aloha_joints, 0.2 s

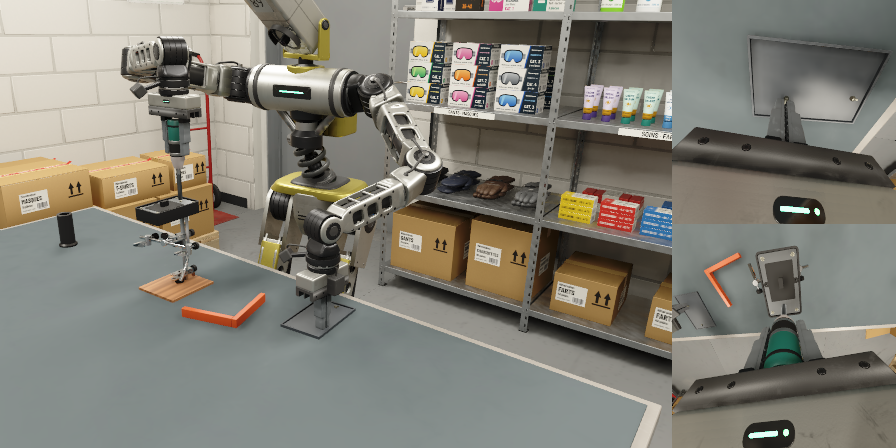R joints 103 23 -88 86 -79 98 -116, 469 -74 325, 1 -1 -100, 0 -100 1, 34. L joints 52 44 -66 71 -114 78 -77, 498 319 15, 0 0 -100, -98 19 0, 2. Torso joints 431. Base. Camera 1419 835 595, -83 -44 -33, -48 88 2
[0.912, 0.762, -1.152, 1.232, -1.988, 1.363, -1.348, 0.02, 1.798, 0.401, -1.529, 1.496, -1.379, 1.715, -2.028, 0.31, 0.431, 0.000, 0.000, 0.000]

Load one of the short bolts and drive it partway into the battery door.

[0.912, 0.762, -1.152, 1.232, -1.988, 1.362, -1.348, 0.00, 1.799, 0.401, -1.528, 1.496, -1.378, 1.717, -2.028, 0.00, 0.431, 0.000, 0.000, 0.000]
